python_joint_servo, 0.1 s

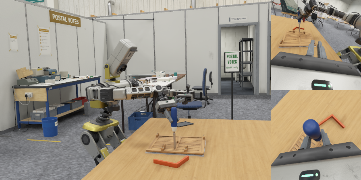R joints 95 35 -93 85 -132 80 -100, 643 -239 184, 65 -32 -68, -45 -90 0, 33. L joints 52 65 -53 85 -20 75 -89, 452 222 205, 0 -100 -9, -100 0 -1, 12. Torso joints 311. Base. Camera 1326 -1593 529, -56 82 -12, 83 56 -4
right.servo_j([1.655, 0.613, -1.624, 1.476, -2.305, 1.388, -1.737])
right.gripper.move(0.033)
left.servo_j([0.916, 1.132, -0.931, 1.479, -0.357, 1.311, -1.545])
left.gripper.move(0.012)
torso.move(0.311)
base.move(0.000, 0.000, 0.000)

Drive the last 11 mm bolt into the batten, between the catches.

right.servo_j([1.648, 0.618, -1.629, 1.485, -2.314, 1.387, -1.729])
right.gripper.move(0.024)
left.servo_j([0.916, 1.130, -0.932, 1.478, -0.357, 1.311, -1.545])
